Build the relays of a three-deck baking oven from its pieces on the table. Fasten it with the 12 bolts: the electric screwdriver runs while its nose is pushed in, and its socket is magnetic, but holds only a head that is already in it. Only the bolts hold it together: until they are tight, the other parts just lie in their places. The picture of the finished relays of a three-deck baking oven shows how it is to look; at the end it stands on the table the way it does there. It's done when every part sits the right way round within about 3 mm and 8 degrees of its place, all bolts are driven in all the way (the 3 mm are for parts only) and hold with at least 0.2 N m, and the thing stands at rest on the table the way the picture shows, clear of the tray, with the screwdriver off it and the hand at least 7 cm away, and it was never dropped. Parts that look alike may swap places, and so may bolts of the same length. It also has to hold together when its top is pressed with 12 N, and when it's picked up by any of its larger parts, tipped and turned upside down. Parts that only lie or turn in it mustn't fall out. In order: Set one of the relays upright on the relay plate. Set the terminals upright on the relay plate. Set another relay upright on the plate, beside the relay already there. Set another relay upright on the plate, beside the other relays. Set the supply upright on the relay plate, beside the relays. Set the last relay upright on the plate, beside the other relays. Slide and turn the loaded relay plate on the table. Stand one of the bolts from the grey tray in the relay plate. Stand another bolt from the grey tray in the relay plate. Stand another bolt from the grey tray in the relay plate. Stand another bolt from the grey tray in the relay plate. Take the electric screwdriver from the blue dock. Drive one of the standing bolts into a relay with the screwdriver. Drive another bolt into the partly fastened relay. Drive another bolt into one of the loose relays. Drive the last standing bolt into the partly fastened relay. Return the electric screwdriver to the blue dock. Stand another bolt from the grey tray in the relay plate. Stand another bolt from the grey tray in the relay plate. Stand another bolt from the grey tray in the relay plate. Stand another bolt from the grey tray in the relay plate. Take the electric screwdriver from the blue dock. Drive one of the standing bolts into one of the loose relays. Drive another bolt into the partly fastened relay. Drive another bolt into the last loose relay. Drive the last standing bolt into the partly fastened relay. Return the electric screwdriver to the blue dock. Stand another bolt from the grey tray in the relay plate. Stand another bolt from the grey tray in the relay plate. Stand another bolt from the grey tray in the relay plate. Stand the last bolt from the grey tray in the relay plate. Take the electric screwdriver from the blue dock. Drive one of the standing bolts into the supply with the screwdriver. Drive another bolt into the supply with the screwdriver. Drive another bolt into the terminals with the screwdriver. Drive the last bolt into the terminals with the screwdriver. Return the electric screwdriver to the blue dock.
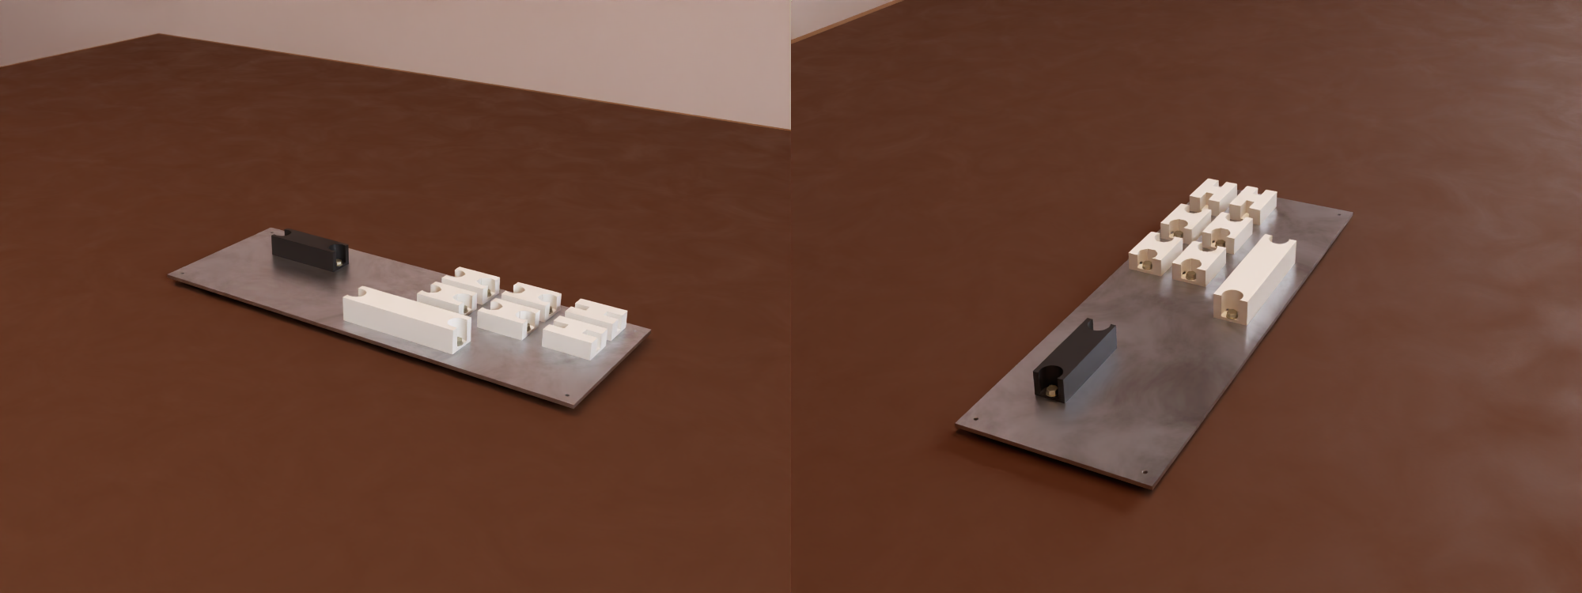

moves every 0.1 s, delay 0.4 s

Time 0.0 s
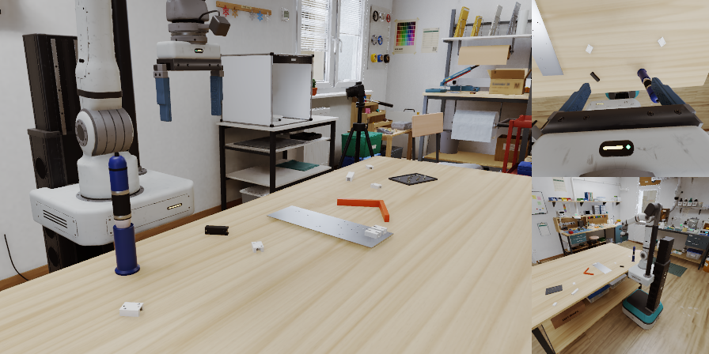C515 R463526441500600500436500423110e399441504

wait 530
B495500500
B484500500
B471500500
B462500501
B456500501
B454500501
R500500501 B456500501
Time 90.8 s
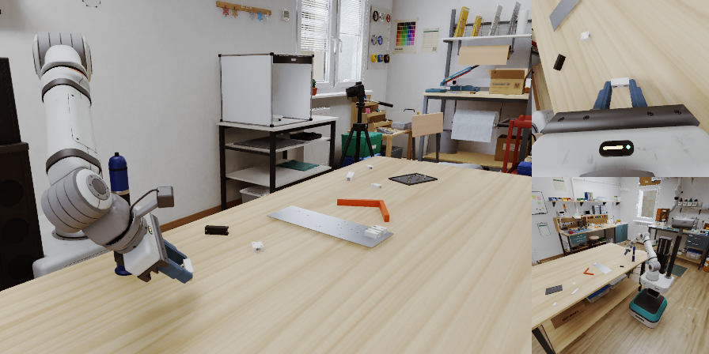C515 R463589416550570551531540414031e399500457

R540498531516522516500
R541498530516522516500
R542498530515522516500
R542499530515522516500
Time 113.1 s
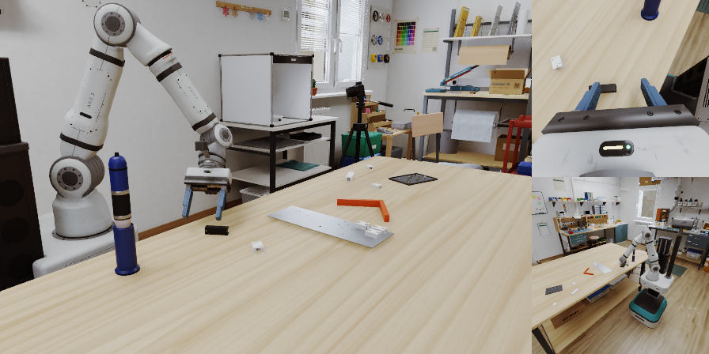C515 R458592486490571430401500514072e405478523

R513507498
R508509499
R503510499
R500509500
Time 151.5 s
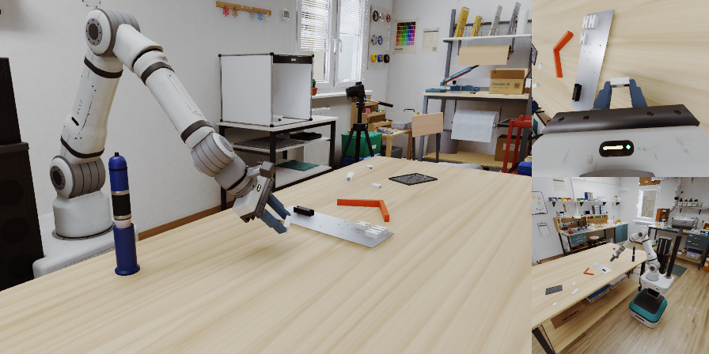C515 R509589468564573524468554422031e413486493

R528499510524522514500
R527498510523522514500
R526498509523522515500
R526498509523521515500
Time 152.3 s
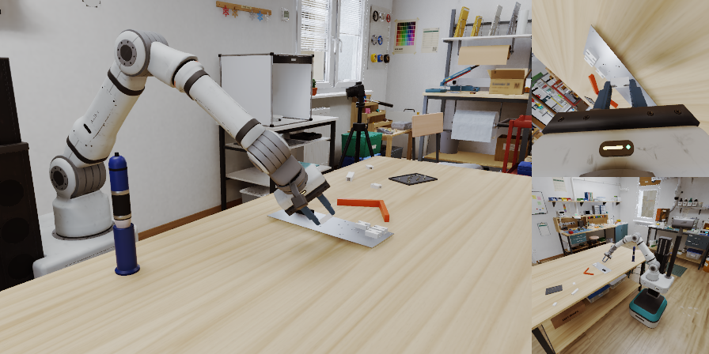C515 R533588476556573539419559505031e429497490

R523502507518518515500
R518505505514514512500
R513508504510510509500
R507508504506506505500
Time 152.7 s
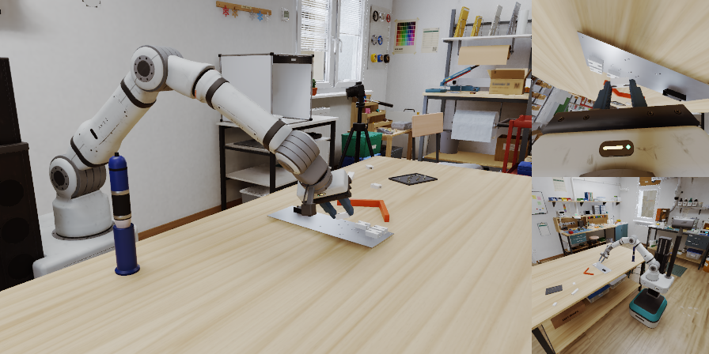C515 R544587480551572547416530545031e438505489

R503507502
R500505500
hold
hold
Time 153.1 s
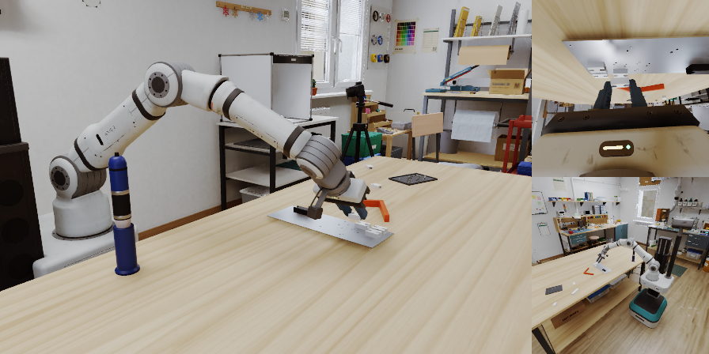C515 R552589483548571552425503566031e445513487

hold
hold
hold
hold
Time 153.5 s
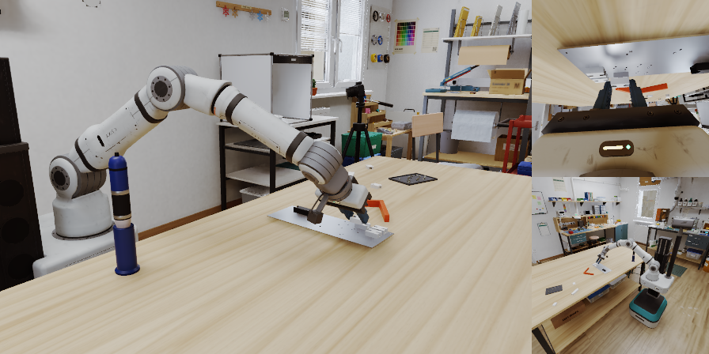C515 R553591483548570552426501567031e446515487

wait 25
R500501500
R500502500
R500504501500500501500
R499505501
R499506501
R499505501
R499505501
R499506500
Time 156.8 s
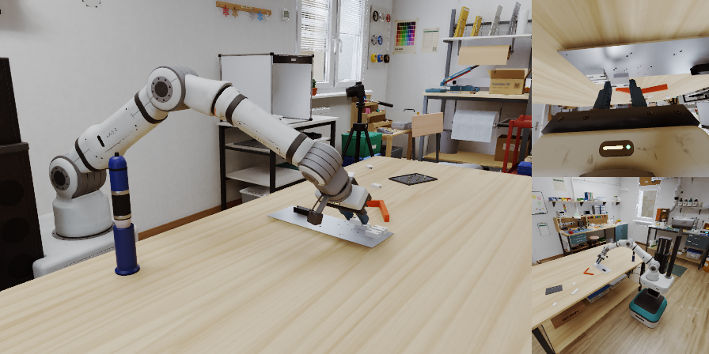C515 R553592483548570552426500567031e446515487

R500506500
R501506500
R501505500
R500505500
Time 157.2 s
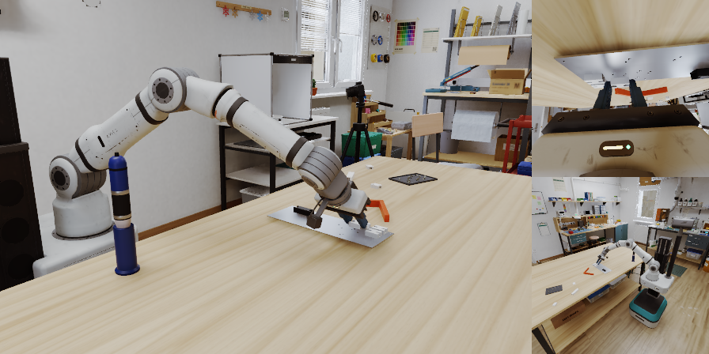C515 R552595483548571552426500567031e446516487

R500500500
hold
hold
hold
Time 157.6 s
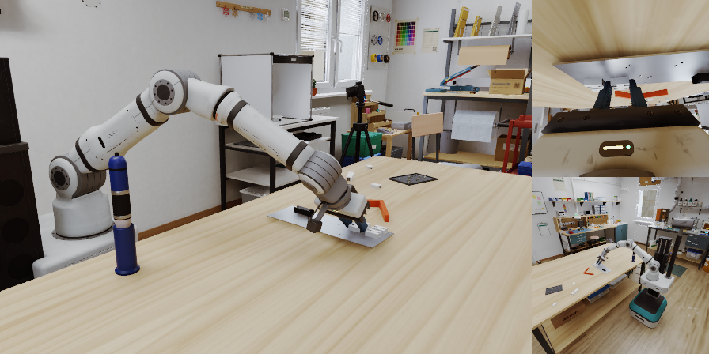C515 R552597483548570553426500567031e447517487

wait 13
R500499499
hold
R500500498
R500501499
R500502499
R500502500
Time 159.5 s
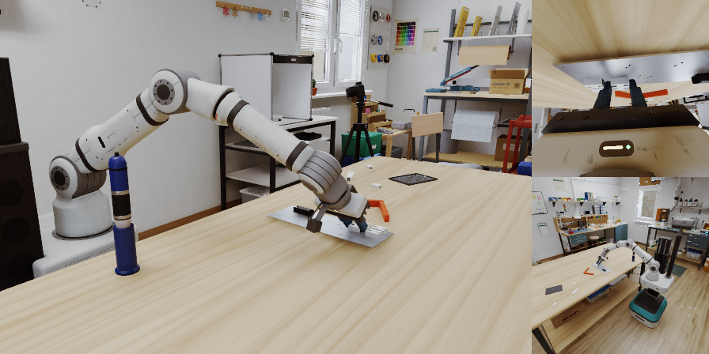C515 R552597483548571552426500567031e447516487

R500503500
hold
R500500500
hold
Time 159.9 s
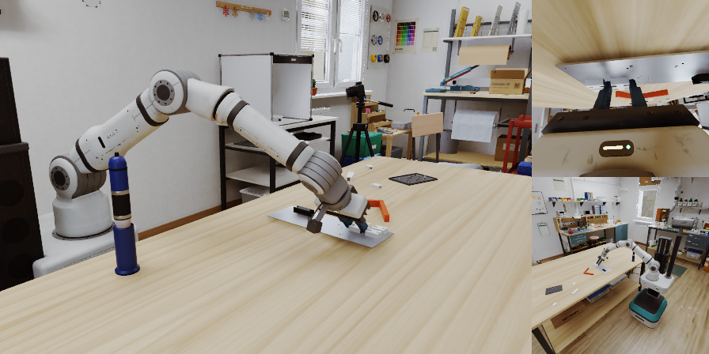C515 R552597483548571552426500567031e447517487

hold
hold
hold
hold
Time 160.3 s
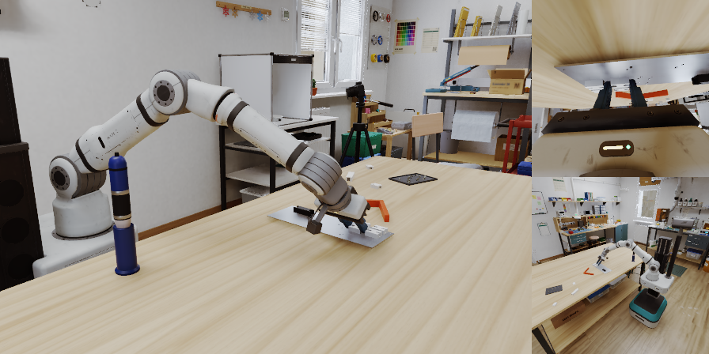C515 R552597483548571553426500567031e447517487

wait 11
R500500500500500500515
R500500500500500500503
hold
R500498499
R500496499
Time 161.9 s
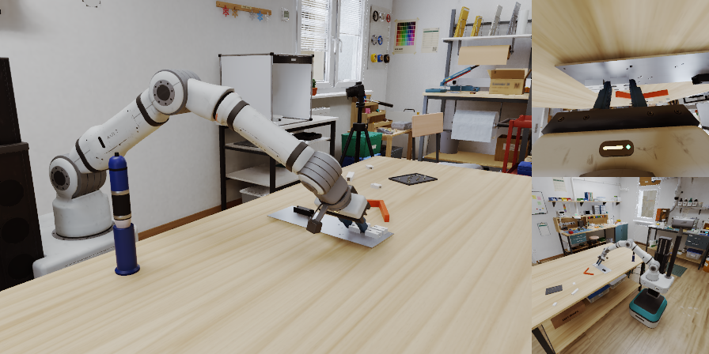C515 R552597483548571552426500567031e447517487

R499492500
R499489500
R500487501
R501487501
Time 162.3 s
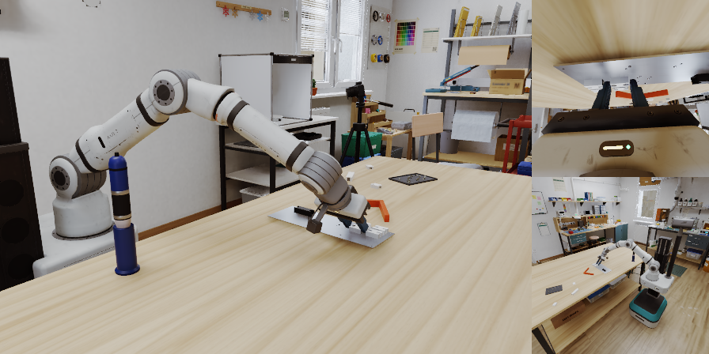C515 R552597483548571552426500567034e447517487

R501490501
R500493500
R500496499
hold
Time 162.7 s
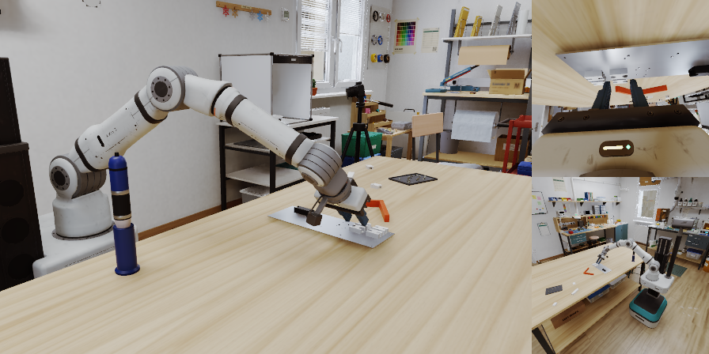C515 R552592483548571552426500567034e446515487

hold
hold
hold
hold
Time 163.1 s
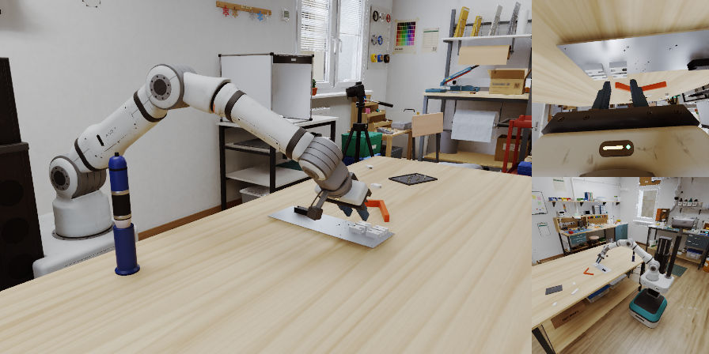C515 R552589483548571552426500567034e445514487

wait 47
R500499500
R500497500
R500494500
R501491500
R501490500
R500491500
R500493500
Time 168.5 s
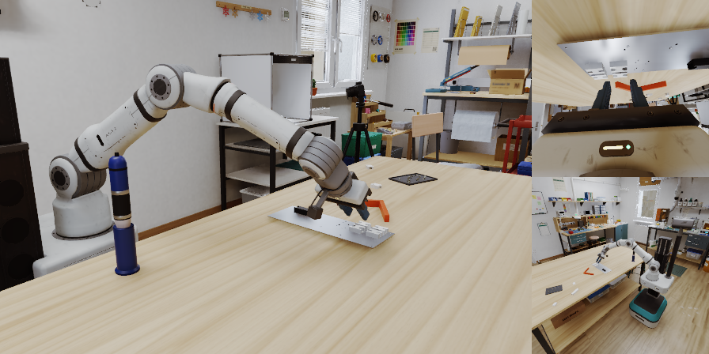C515 R552589483548571552426500567034e445514487

R500496500
hold
hold
hold
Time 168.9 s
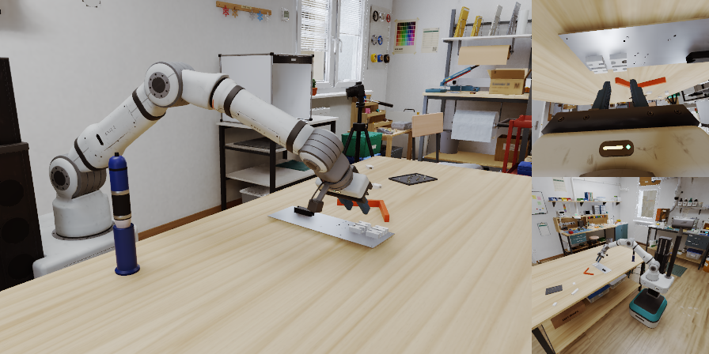C515 R553585483548571552426500567034e444513488

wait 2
B502500500
B506500499
R500500500 B512500498
R500500499 B519500497
R500500498 B526500496
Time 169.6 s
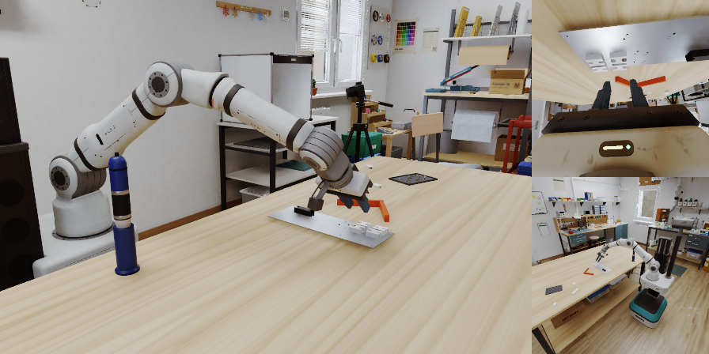C515 R553584483548571552426500567034e444512488

R500500497 B532500494
R499500495500501500500 B537500492
R499500495 B542499491
R500500496 B547499490
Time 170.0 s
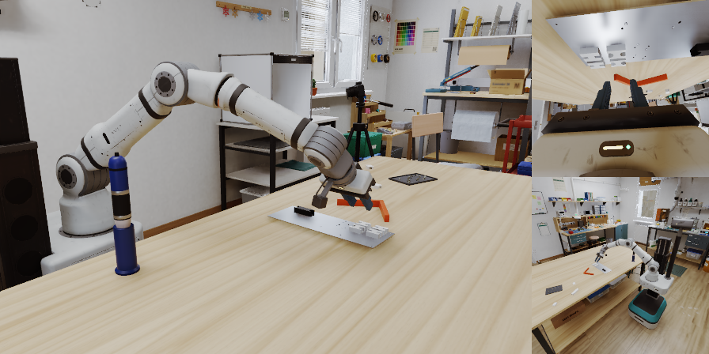C515 R556584487548571552426500567034e447513492

R500501497 B552500491
B555500491
R500500500 B557499489
R500500498500501500500 B560499488
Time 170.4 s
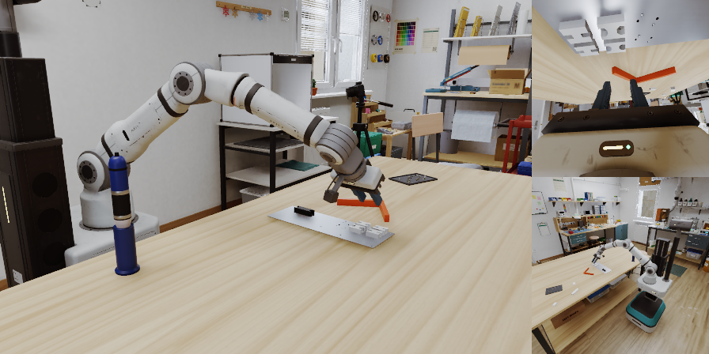C515 R565584496549570551427500569034e455513502

R500500497 B562499488
B562499488
B562499488
B561498489
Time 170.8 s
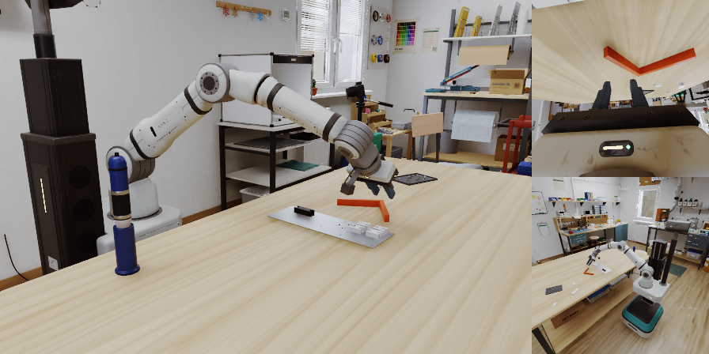C515 R577584511550571551429500570034e468513519

R501500501 B559498490
R500499501 B557498491
R501500503 B554498493
R501500504500499500500 B550498495
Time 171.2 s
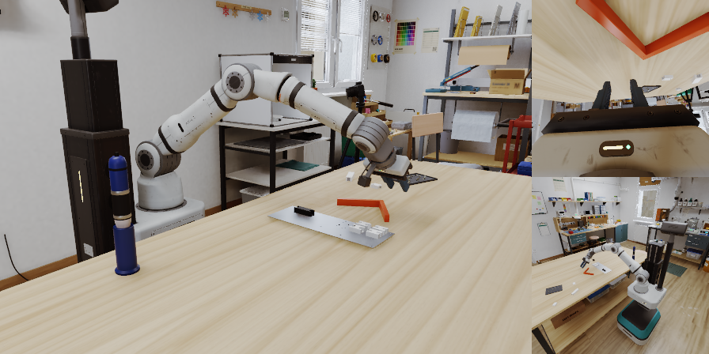C515 R592584527551571549431500572034e483513538

R501500504 B546498496
R501500504500499500500 B542498498
R501500505 B536498500
R501500505500499500500 B530498501
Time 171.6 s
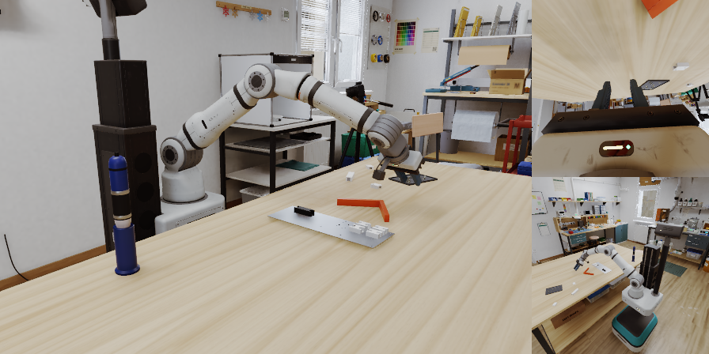C515 R606584542552571548433500574034e497513555

R501499504 B524498502
R501499503 B518498503
R501500503 B511498503
B505498503
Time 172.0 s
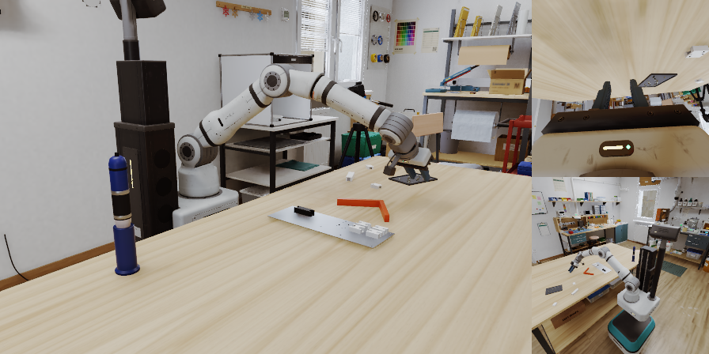C515 R616585553552571547433500574034e508513567

hold
R500499500500499500500
hold
R500500500500500500500
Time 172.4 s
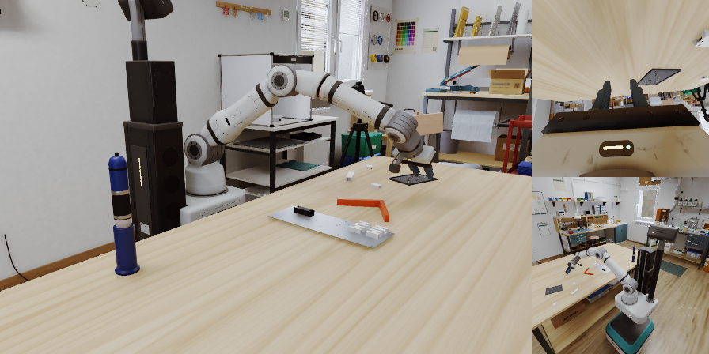C515 R621585559552571548433500574034e513513574

hold
hold
hold
hold
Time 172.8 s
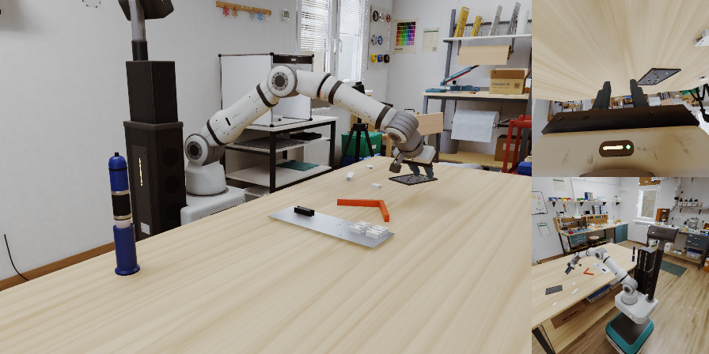C515 R621584559552571548432500573034e514513574

hold
B500500500
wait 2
R500500500500500500505
R498500502498500503500
R495501504495500506504
R491501508491500511500
R487502510488501515500
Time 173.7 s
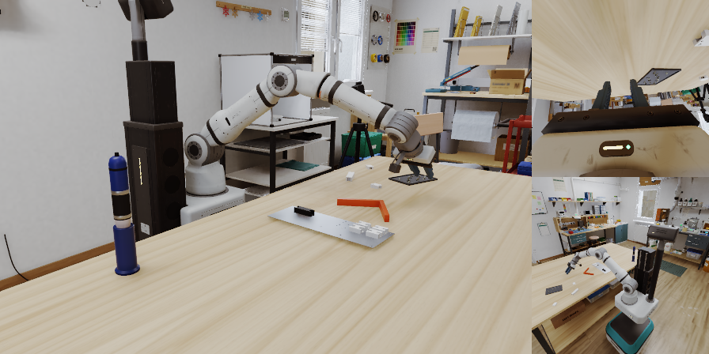C515 R621584559552571548432500574034e513513574

R484502514484501520500
R481502515482501523504
R480502516481501524500
R479502516480501524505
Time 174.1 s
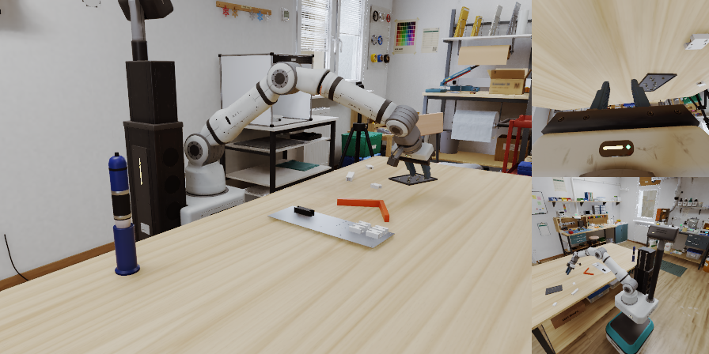C515 R618585562543580541433499574038e513511577

R479503515480501524500
R479505515480501524500
R480505515480502524500
R480504517479502524504
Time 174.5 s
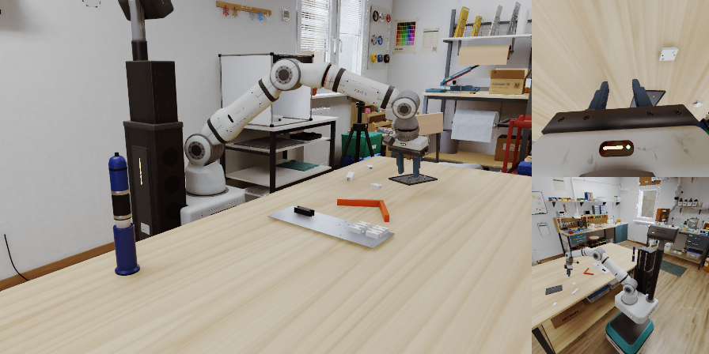C515 R611586568515597518435496576043e515509587

R479504517479501524500
R479505517480501523500
R481506515482501521500
R484509513484501519500
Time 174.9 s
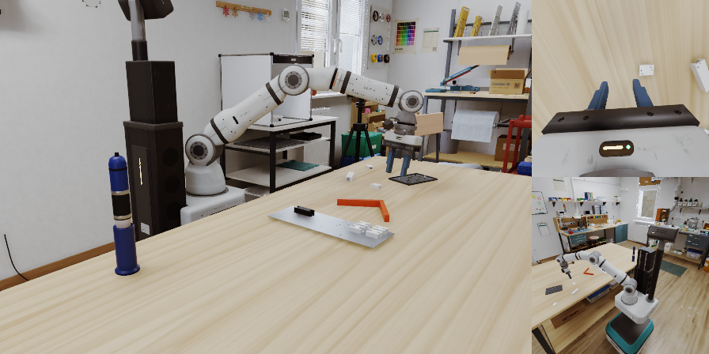C515 R602588574482598490438496578047e522513597

R488511510488500514500
R491512507492500510500
R494509503496500505500
R498508501
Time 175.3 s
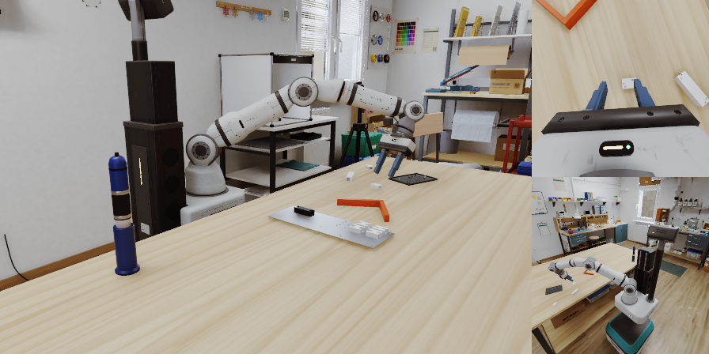C515 R594590581453581466440499580047e530523607

R499504500
hold
hold
hold
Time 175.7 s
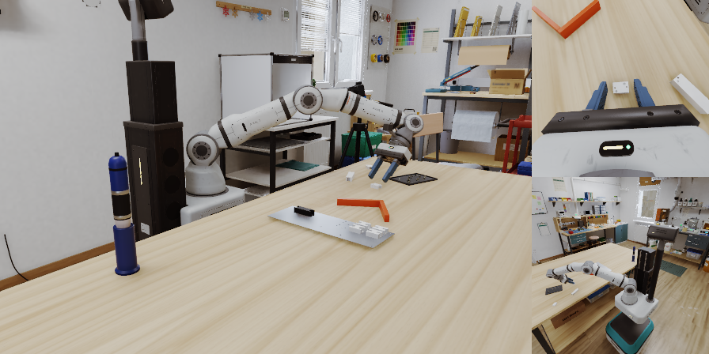C515 R591594583444571458440500580047e534530611

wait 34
R501501500
R501502500
R500504499
R499505499
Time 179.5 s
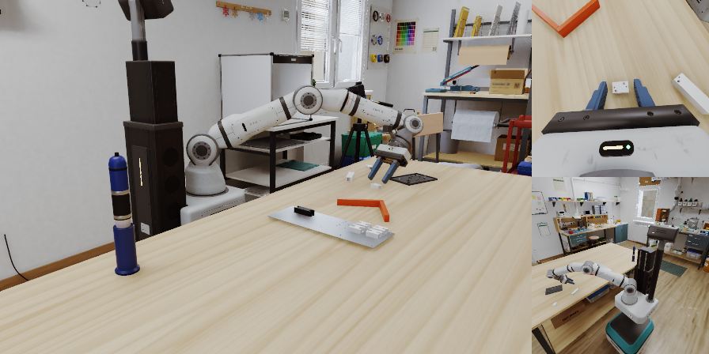C515 R591595583444571458440499580047e534530611

R500507499
R501507499
R500506499499500500500
hold
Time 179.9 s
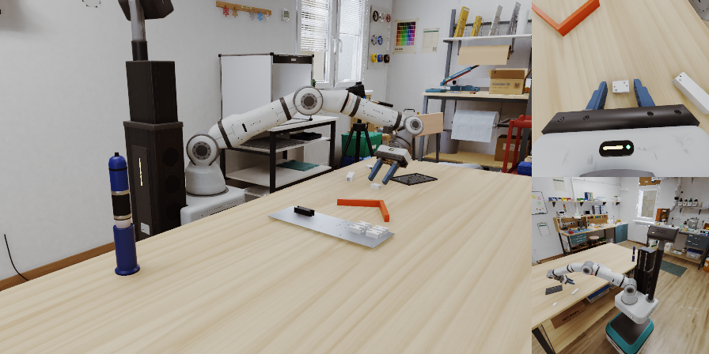C515 R591596583444571458440499580047e534530611

R499502500
hold
R500500500500500500493
hold
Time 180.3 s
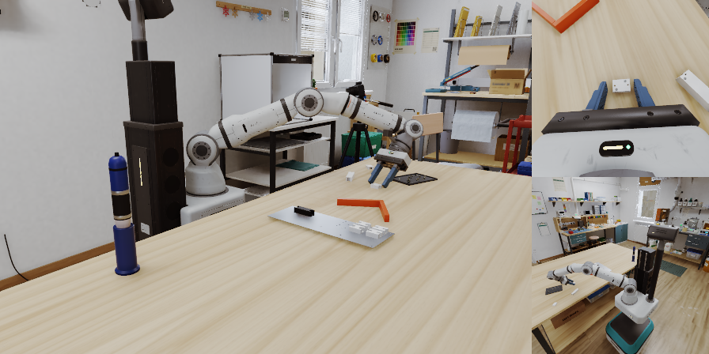C515 R591599583444571457440500580047e535532611

hold
R500500500500500500493
R500500500500500500493
R500500500500500500493
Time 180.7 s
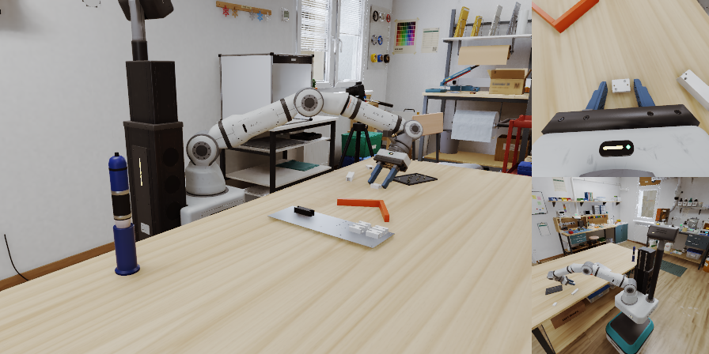C515 R591599583444571457440500580047e535532611

R500499500500500500493
hold
hold
R500500500500500500493
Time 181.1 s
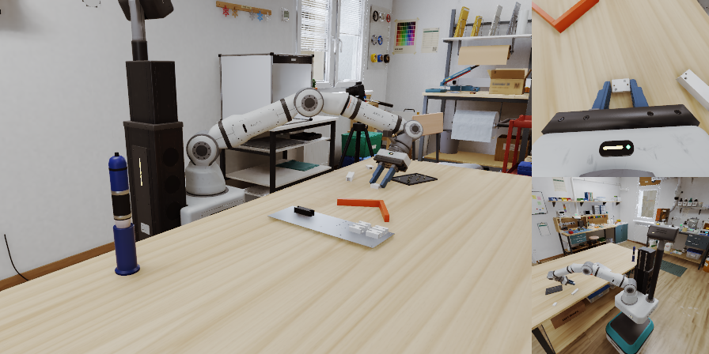C515 R591599583444571457440500580031e535532611

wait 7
R500499500
R500497501
R500495500501500499500
R499493500502500498500
R498493499505501494500
R499493499509501489500
R500494498512500484500
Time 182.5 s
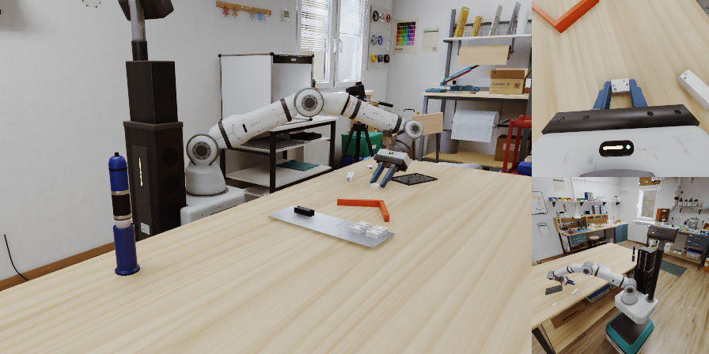C515 R591599583443571457440500580031e535532611

R501496499515500480500
R500499500517500478500
R500500500518500476500
R499500500518500476500
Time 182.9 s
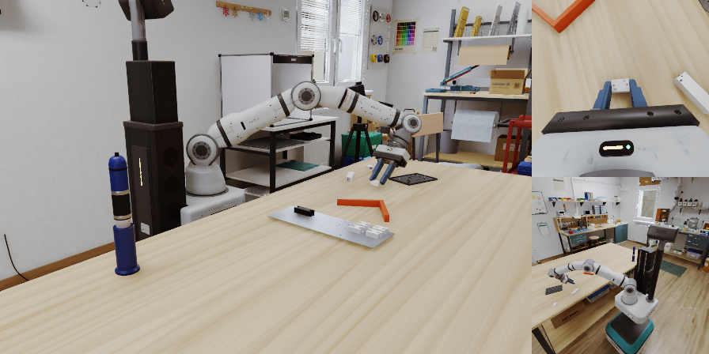C515 R591596583450578463440500580031e531524609

R499500500518500476500
R500500500518500477500
R500500500518500477500
R500500501519500477500
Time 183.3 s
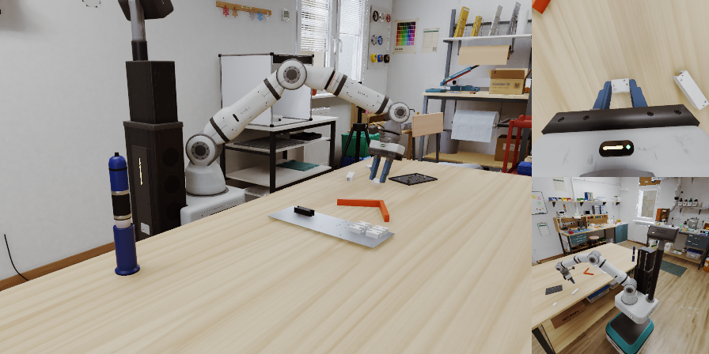C515 R591596583477596483440500580031e518507604

R500500501518500476500
R500501500518500477500
R500502500517500478500
R500503500515500480500
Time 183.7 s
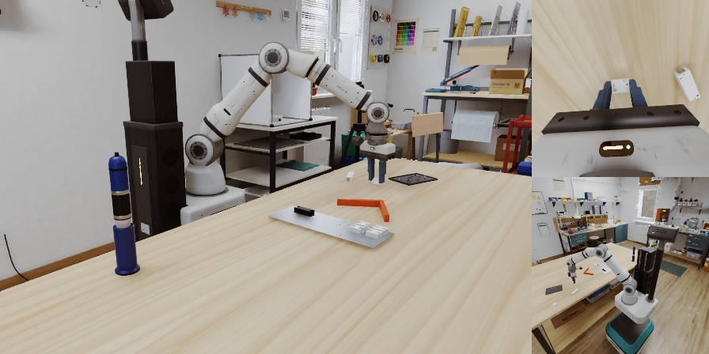C515 R591596583510599508440500580031e504495598

R500503500512500483500
R501504500509500488500
R501504500505500493500
R501503500502500497500
